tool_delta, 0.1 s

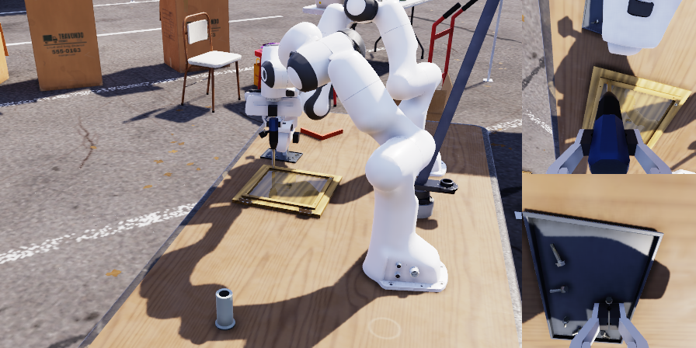R 96 886 2097, -1 100 0, 24 0 97, 2. L 44 706 1927, 0 100 1, 99 0 -10, 32. Camera 901, 0 43 91, 100 0 0

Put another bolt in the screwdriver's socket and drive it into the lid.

R500500500500500500498 L500500506500500500468
